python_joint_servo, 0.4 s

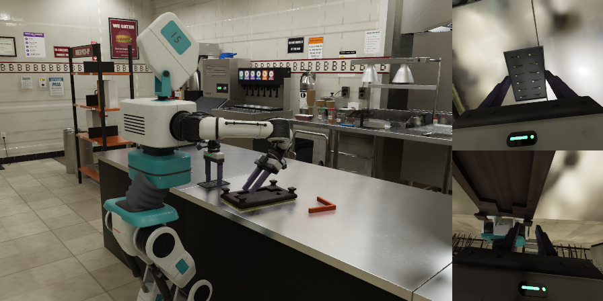R joints 89 42 -110 82 -54 100 48, 343 -233 88, -70 14 -71, -20 -98 1, 43. L joints 81 34 -98 98 -99 79 -121, 452 141 17, -1 0 -100, 10 99 0, 96. Torso joints 322. Base. Camera -777 -1368 588, 64 74 -20, 75 -66 0
right.servo_j([1.551, 0.730, -1.916, 1.432, -0.942, 1.744, 0.841])
right.gripper.move(0.043)
left.servo_j([1.407, 0.596, -1.707, 1.709, -1.733, 1.371, -2.103])
left.gripper.move(0.096)
torso.move(0.322)
base.move(0.000, 0.000, 0.000)

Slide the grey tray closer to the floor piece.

left.servo_j([1.402, 0.593, -1.709, 1.704, -1.738, 1.367, -2.103])
left.gripper.move(0.086)
